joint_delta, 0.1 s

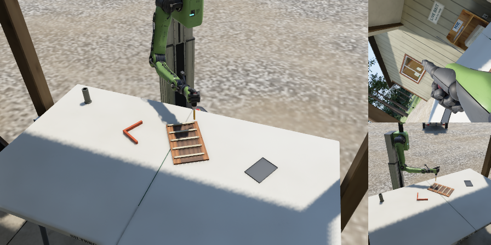R joints 5 19 85 7 112, 625 -262 246, 78 61 13, 61 -79 2, 0, tips 66 95 80, 22 34 64, 5 31 59, -11 30 58. Torso joints 763. Base. Camera 1699 -1058 1197, -65 40 -65, 53 85 -1

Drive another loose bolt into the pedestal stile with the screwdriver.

R465487517539455500t498501500i500503496m500505498r500503496 B500500500
